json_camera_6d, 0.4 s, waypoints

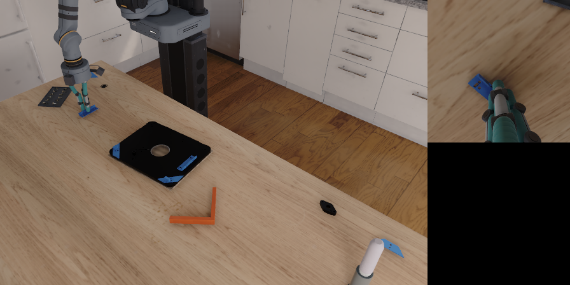R -516 -141 1529, 0 77 64, -77 -41 49, 7. Base. Camera 1651, 0 -77 -64
{"arm": {"position": [-0.516, -0.141, 1.529], "rotation": [-0.635, 0.495, -0.593, -0.773, -0.406, 0.487], "gripper": 0.007}, "base": [0.000, 0.000, 0.000]}

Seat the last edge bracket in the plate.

{"arm": {"position": [-0.516, -0.166, 1.509], "rotation": [-0.634, 0.495, -0.594, -0.773, -0.406, 0.487], "gripper": 0.005}, "base": [0.000, 0.000, 0.000]}
